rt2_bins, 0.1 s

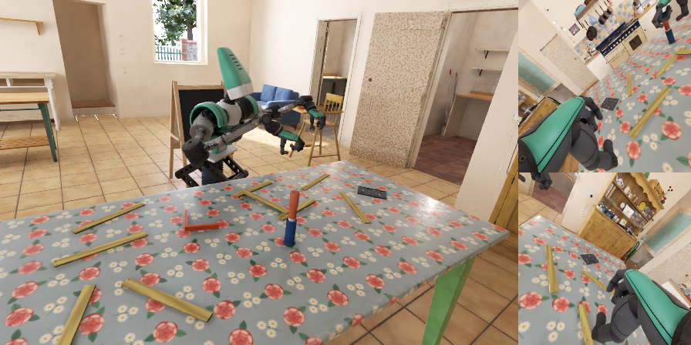R 554 -222 996, 20 13 -97, 82 52 24, 25, tips 17 19 107, 16 75 108, 6 43 74, -10 40 66, -21 39 59. L 549 241 1008, 21 -15 -97, -79 55 -26, 24, tips 17 -19 106, 17 -74 107, 6 -43 74, -10 -40 66, -21 -39 59. Base. Camera 920 -1470 1424, -36 85 -38, 91 41 6

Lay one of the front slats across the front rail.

0 132 141 120 128 130 117 189 128 128 128 128 128 128 128 128 128 128 128 128 128 128 128 128 128 128 128 128 128 191 128 128 128 128 128 128 128 128 128 128 128 128 128 128 128 128 128 128
